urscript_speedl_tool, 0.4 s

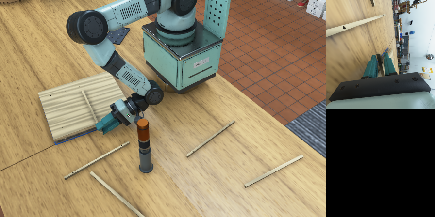R -228 874 729, -82 41 -41, -36 -91 -18, 22. Camera 912, 0 73 69, 100 1 0

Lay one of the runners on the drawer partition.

speedl(in_tool([0.000, 0.016, -0.038, 0.03, 0.01, 0.00]), a=5)
rq_move(196)
